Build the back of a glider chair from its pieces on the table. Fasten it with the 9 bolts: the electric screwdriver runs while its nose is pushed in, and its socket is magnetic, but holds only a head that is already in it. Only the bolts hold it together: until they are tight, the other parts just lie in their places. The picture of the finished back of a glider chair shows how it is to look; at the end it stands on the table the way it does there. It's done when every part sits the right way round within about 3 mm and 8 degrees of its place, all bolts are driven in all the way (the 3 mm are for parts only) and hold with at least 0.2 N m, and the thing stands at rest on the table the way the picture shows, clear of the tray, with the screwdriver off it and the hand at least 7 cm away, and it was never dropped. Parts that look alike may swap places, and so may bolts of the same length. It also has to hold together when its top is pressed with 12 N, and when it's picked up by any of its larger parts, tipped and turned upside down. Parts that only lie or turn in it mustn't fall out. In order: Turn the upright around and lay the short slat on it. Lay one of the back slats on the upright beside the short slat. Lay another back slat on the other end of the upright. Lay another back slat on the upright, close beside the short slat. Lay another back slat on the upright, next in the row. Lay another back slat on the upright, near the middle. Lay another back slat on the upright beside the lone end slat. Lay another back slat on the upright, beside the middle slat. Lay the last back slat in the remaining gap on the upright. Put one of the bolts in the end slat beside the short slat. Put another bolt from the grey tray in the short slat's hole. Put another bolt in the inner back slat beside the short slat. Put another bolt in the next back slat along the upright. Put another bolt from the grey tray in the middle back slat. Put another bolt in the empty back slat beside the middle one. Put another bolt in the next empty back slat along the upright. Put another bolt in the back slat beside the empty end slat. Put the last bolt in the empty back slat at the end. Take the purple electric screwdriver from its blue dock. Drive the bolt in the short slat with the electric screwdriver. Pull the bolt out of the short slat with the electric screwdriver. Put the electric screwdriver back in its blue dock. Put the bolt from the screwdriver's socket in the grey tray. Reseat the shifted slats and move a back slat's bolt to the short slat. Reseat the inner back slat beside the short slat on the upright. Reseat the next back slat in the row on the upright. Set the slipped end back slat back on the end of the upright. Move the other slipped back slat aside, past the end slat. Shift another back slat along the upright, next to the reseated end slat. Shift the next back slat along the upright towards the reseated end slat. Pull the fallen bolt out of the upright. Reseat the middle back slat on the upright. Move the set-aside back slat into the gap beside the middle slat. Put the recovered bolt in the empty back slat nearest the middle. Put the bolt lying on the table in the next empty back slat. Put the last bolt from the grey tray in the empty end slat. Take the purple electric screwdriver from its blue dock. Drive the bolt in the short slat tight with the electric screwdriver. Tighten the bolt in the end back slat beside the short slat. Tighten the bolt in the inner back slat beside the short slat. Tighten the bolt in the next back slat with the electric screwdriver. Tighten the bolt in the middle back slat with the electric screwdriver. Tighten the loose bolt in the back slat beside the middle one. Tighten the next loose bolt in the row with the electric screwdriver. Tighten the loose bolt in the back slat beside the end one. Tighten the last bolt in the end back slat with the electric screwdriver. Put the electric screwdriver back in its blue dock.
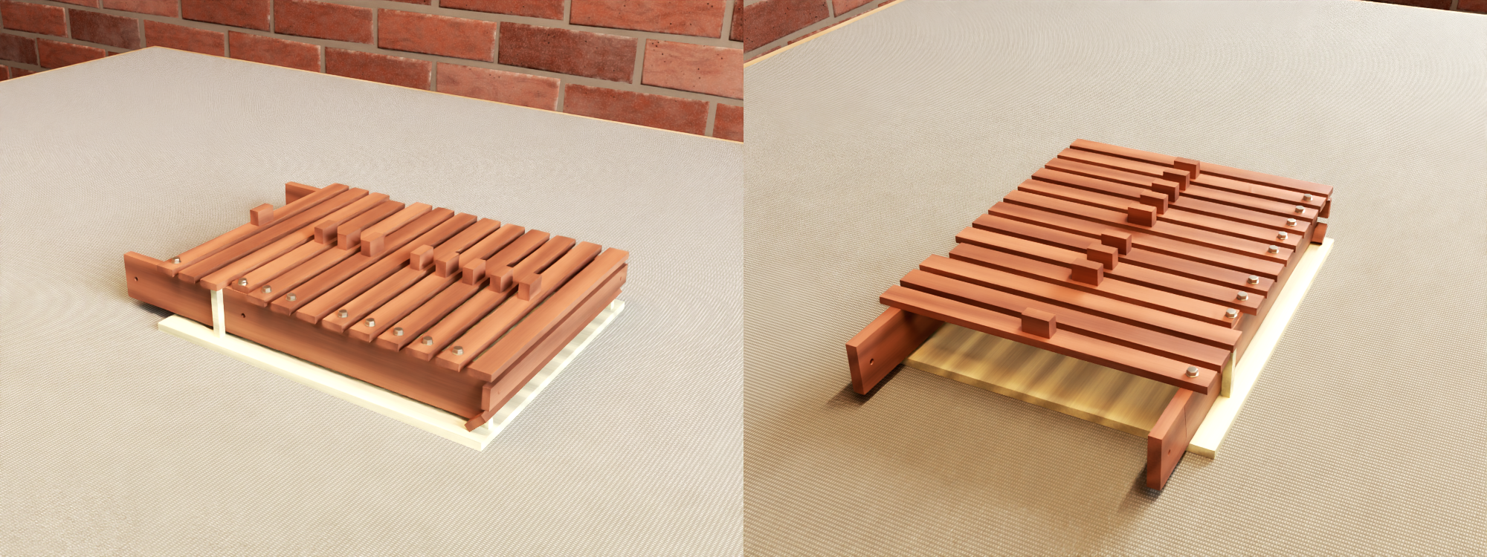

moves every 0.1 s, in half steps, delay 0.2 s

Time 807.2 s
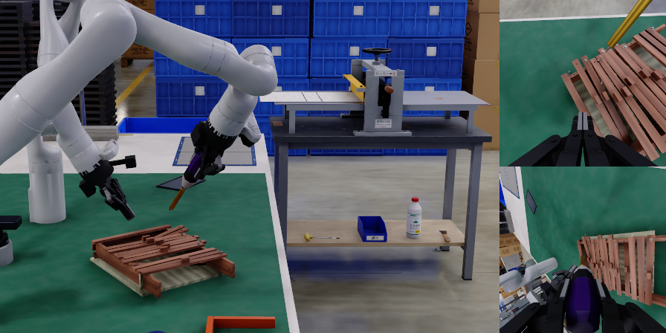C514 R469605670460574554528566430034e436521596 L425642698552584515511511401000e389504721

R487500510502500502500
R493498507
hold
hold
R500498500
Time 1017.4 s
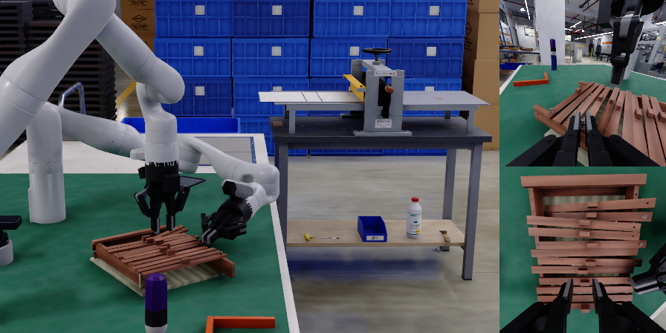C514 R450638664497600501582502557028e423510609 L475650676457517412410493543006e453628798

L498500500
hold
L498500500
L500500498
hold
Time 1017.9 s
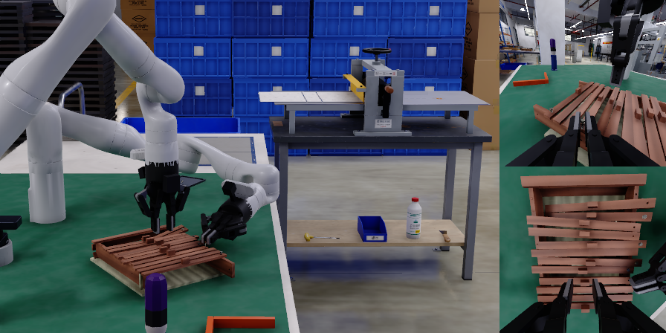C514 R450638664497600501582502557028e423510609 L475650676456517412410493543006e453628798

L502500498
hold
L502500500
L502500502
hold
L502500502
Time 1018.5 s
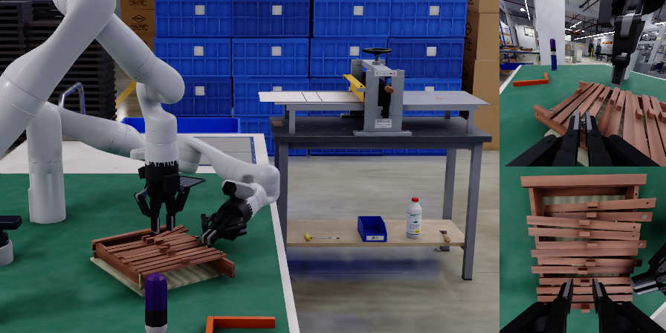C514 R450638664497600501582502557028e423510609 L475650676456517412410493543006e453628797

L500500502
L498500502
hold
L498502502
L496502501
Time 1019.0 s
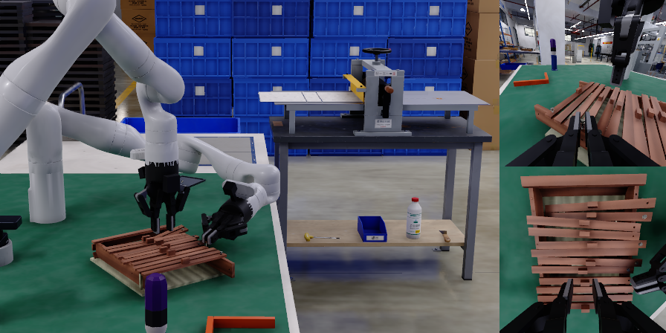C514 R450638664497600501582502557028e423510609 L475650676456517412410493543006e453628797

L496502499
L495500497
L497500494
L501500496
L503500495
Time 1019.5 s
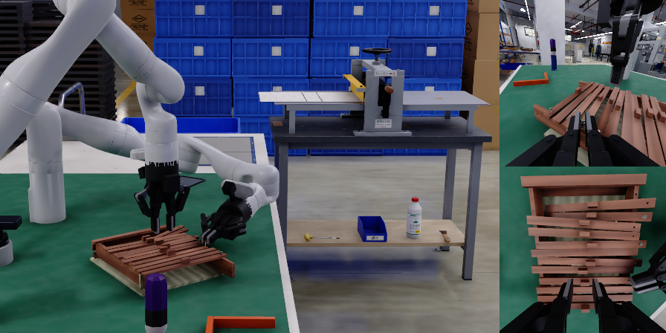C514 R450638664497600501582502557028e423510609 L475650676457517412410493543006e453628798

L504500497
hold
L505500503
hold
L501502504
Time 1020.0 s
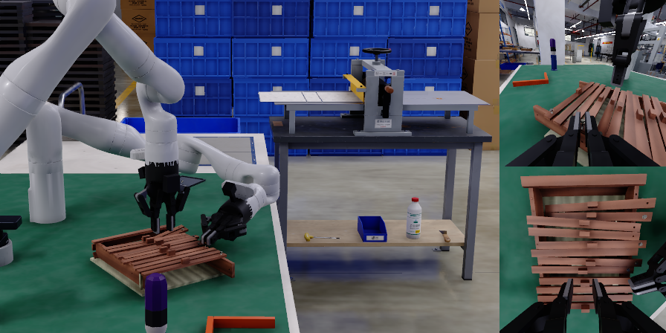C514 R450638664497600501582502557028e423510609 L475650675456517412410493543006e453628797

L496504501
L496506501
L498504498
L500504498
hold
